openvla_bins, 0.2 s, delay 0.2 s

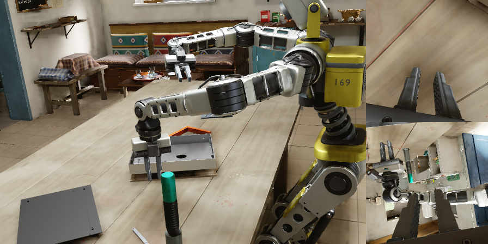R 6 -159 1456, 17 66 -73, 98 -8 16, 22. L -87 161 1226, 8 95 30, 97 -14 20, 20. Base. Camera 647, -7 -94 -34

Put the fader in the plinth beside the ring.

128 128 128 128 128 128 51 122 140 99 129 115 124 47 128 128 128
